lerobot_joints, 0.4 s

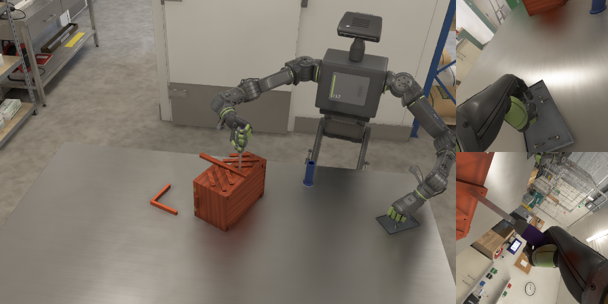R joints 81 40 -48 46 -62 59 33, 739 -309 1121, 97 16 -19, -19 97 -14, 0, tips 36 63 103, 20 36 70, 6 35 70, -9 32 65, -21 38 54. L joints 41 49 -38 77 86 -67 -38, 527 299 784, -8 -7 -99, -67 75 0, 1, tips 18 -35 106, 19 -59 108, 6 -43 74, -10 -40 66, -21 -39 59. Torso joints 367. Base. Camera 1996 96 2090, -76 -27 -60, -34 94 1
{"right_j1.pos": 81.2, "right_j2.pos": 39.8, "right_j3.pos": -48.3, "right_j4.pos": 45.5, "right_j5.pos": -61.5, "right_j6.pos": 58.7, "right_j7.pos": 33.0, "right_grip.pos": 0, "right_thumb_x.pos": 35.5, "right_thumb_y.pos": 63.5, "right_thumb_z.pos": 102.6, "right_index_x.pos": 19.6, "right_index_y.pos": 35.9, "right_index_z.pos": 70.1, "right_middle_x.pos": 5.7, "right_middle_y.pos": 34.8, "right_middle_z.pos": 69.5, "right_ring_x.pos": -8.8, "right_ring_y.pos": 31.6, "right_ring_z.pos": 64.7, "right_little_x.pos": -20.9, "right_little_y.pos": 38.2, "right_little_z.pos": 54.3, "left_j1.pos": 40.8, "left_j2.pos": 49.0, "left_j3.pos": -37.7, "left_j4.pos": 77.5, "left_j5.pos": 85.6, "left_j6.pos": -66.6, "left_j7.pos": -37.9, "left_grip.pos": 1, "left_thumb_x.pos": 17.7, "left_thumb_y.pos": -35.0, "left_thumb_z.pos": 105.9, "left_index_x.pos": 18.5, "left_index_y.pos": -58.8, "left_index_z.pos": 107.7, "left_middle_x.pos": 6.4, "left_middle_y.pos": -43.0, "left_middle_z.pos": 73.6, "left_ring_x.pos": -10.0, "left_ring_y.pos": -40.1, "left_ring_z.pos": 65.9, "left_little_x.pos": -21.4, "left_little_y.pos": -39.3, "left_little_z.pos": 59.2, "t1.pos": 367.3, "forward.pos": 0.0, "left.pos": 0.0, "turn_left.pos": 0.0}

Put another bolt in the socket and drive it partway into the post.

{"right_j1.pos": 80.4, "right_j2.pos": 39.6, "right_j3.pos": -48.0, "right_j4.pos": 45.3, "right_j5.pos": -61.2, "right_j6.pos": 58.3, "right_j7.pos": 32.0, "right_grip.pos": 0, "right_thumb_x.pos": 34.4, "right_thumb_y.pos": 65.2, "right_thumb_z.pos": 102.3, "right_index_x.pos": 21.3, "right_index_y.pos": 44.0, "right_index_z.pos": 57.6, "right_middle_x.pos": 6.1, "right_middle_y.pos": 43.8, "right_middle_z.pos": 58.6, "right_ring_x.pos": -9.8, "right_ring_y.pos": 42.6, "right_ring_z.pos": 51.7, "right_little_x.pos": -20.0, "right_little_y.pos": 38.6, "right_little_z.pos": 53.7, "left_j1.pos": 40.9, "left_j2.pos": 48.9, "left_j3.pos": -37.8, "left_j4.pos": 77.4, "left_j5.pos": 85.5, "left_j6.pos": -66.7, "left_j7.pos": -37.9, "left_grip.pos": 1, "left_thumb_x.pos": 17.6, "left_thumb_y.pos": -35.1, "left_thumb_z.pos": 105.9, "left_index_x.pos": 18.7, "left_index_y.pos": -58.6, "left_index_z.pos": 107.5, "left_middle_x.pos": 6.4, "left_middle_y.pos": -43.1, "left_middle_z.pos": 73.8, "left_ring_x.pos": -10.1, "left_ring_y.pos": -40.1, "left_ring_z.pos": 66.0, "left_little_x.pos": -21.2, "left_little_y.pos": -39.3, "left_little_z.pos": 59.3, "t1.pos": 367.1, "forward.pos": 0.0, "left.pos": 0.0, "turn_left.pos": 0.0}
